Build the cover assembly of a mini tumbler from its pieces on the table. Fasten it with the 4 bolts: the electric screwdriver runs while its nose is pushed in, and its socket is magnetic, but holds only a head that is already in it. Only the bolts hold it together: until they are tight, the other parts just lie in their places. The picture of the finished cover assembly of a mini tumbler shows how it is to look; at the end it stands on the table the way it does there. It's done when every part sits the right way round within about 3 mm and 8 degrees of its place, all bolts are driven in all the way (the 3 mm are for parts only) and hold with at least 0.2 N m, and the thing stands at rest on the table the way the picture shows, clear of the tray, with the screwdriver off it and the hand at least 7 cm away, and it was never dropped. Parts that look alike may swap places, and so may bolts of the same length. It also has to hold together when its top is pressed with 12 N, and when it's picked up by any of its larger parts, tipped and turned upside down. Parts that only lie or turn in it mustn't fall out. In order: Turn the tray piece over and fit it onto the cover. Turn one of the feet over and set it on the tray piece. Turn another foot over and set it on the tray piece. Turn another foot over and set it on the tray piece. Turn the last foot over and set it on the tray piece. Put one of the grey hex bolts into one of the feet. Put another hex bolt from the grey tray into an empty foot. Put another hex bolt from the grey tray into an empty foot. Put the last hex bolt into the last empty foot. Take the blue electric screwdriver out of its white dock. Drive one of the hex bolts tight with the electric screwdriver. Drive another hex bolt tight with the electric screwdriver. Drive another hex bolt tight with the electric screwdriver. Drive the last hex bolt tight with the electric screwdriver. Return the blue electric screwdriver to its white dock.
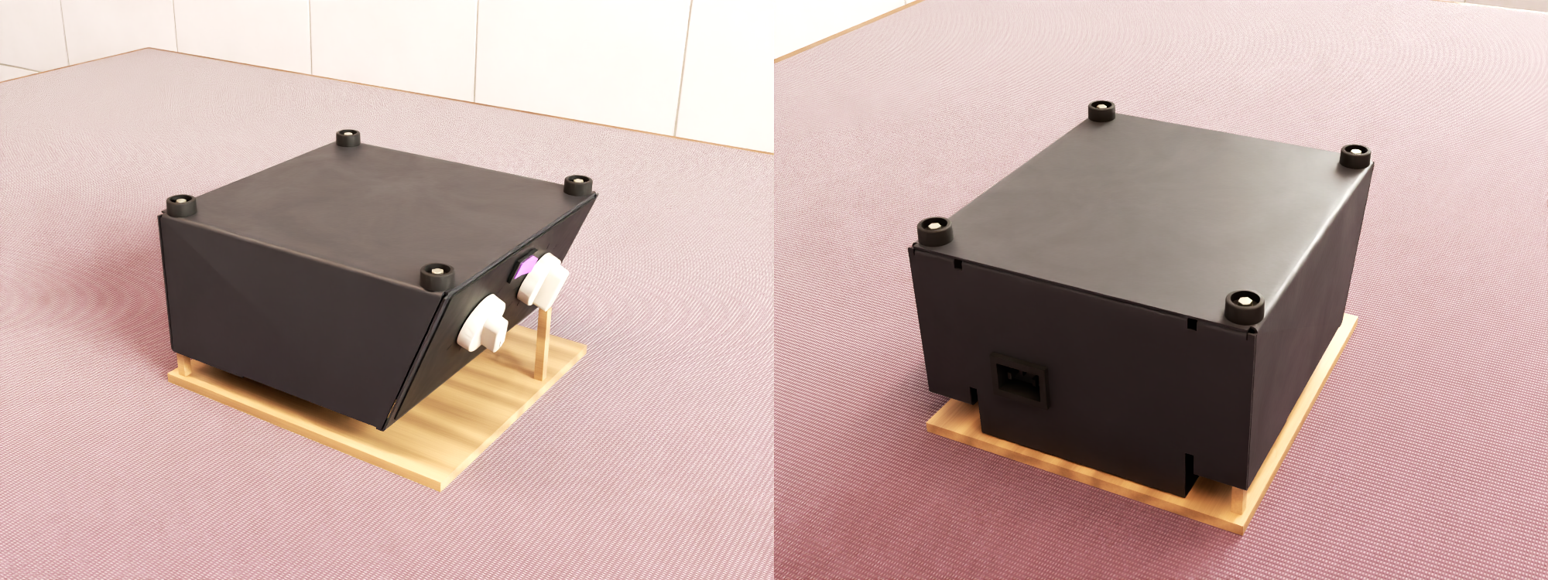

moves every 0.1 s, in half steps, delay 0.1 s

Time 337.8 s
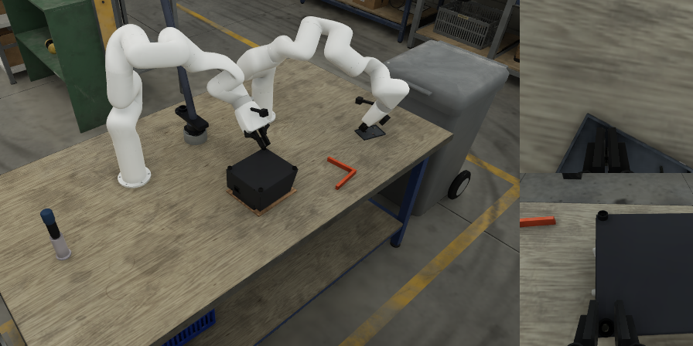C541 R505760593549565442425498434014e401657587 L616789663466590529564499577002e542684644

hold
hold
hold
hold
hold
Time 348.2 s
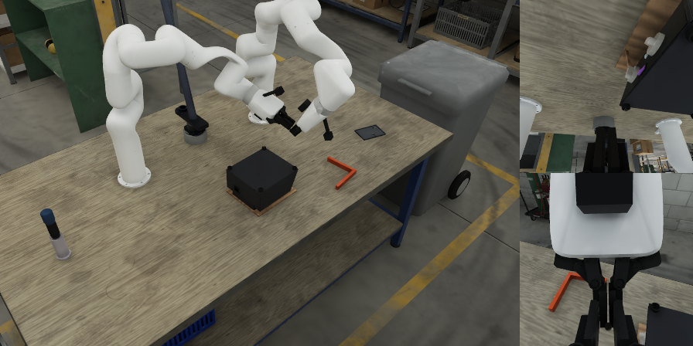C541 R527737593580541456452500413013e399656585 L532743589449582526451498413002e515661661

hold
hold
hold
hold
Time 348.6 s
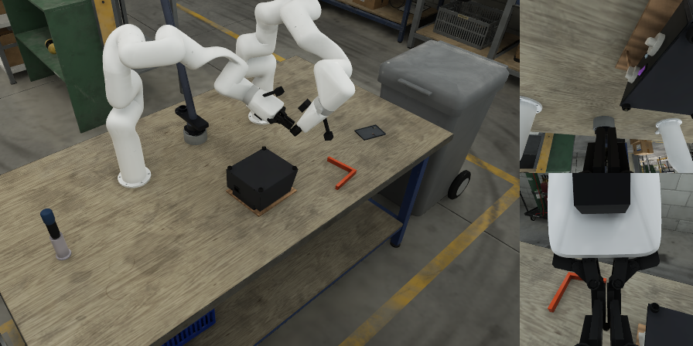C541 R527737592580541456451500413006e399656585 L532743589449582526451498413002e515661661

hold
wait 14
L498498501500500500514
L498498501500500500508
hold
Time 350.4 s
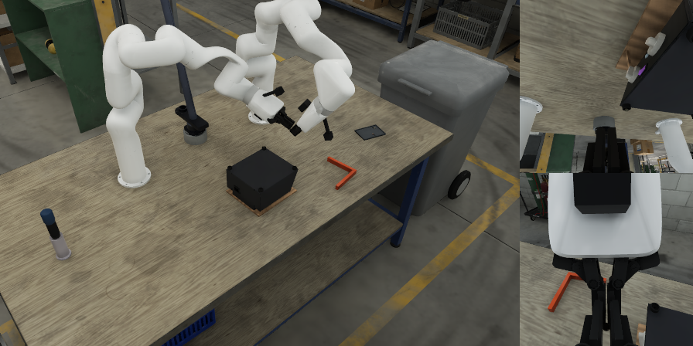C541 R527737593580541456452500412006e399656585 L532742590449582527451498413011e515660661

L499500498
hold
hold
hold
hold
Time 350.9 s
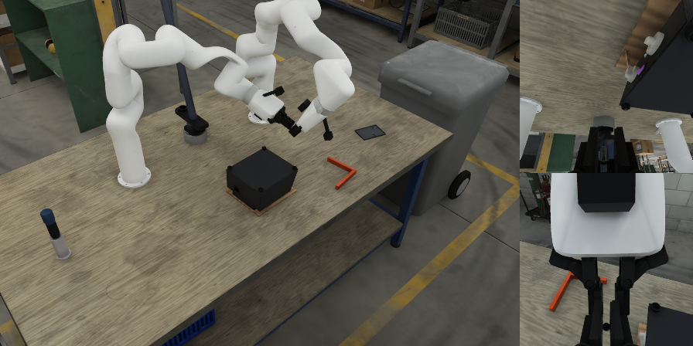C541 R527737593580541456452500413006e399656585 L532743589449582527451498413014e515661661

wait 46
R500498500
R498496501 L504504499
R496494501 L510508497
R493496496502502501500 L521516501498500499500
R493500489503504503500 L534520503495502497500
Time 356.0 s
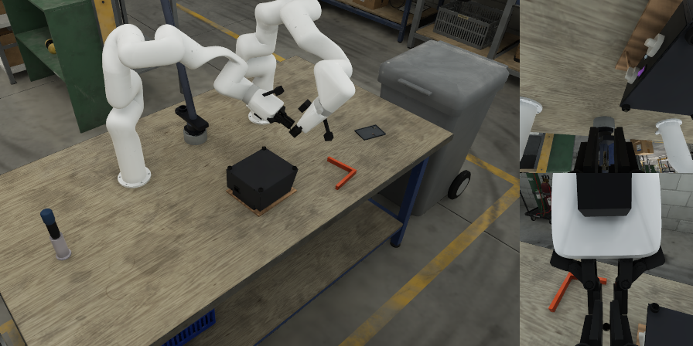C541 R526736593580541456451501413006e398656585 L534744589449582526451497413014e516661660

R497510474508510506500 L550526515490504492500
R501524458511514509500 L562532529487504489504
R506538445514518513500 L574532542482504486500
R510548437516522514500 L583534552479506483500
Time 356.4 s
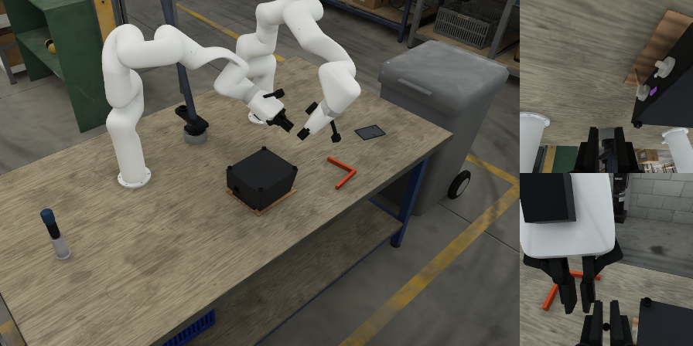C541 R526739587574547452445503417006e400657584 L544749593454586522449494414014e516660664

R510554437517524516500 L586534555478508481500
R511552435516524514500 L584536558478508479500
R511550441514522515500 L583538560478508479500
R511542449511518511500 L580534559478508479500
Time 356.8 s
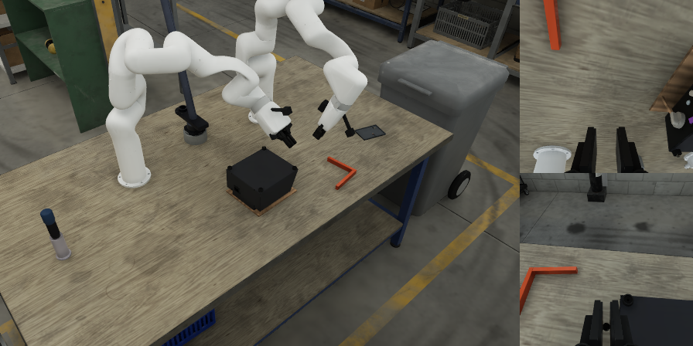C541 R529750574560561447431505428006e409660580 L561757605467594510443489418018e515656673

R509528464508512508500 L578534558480508479500
R504522470505510505500 L580534559480508479503
L582530558480508479500
R499504496 L582528558480510479500
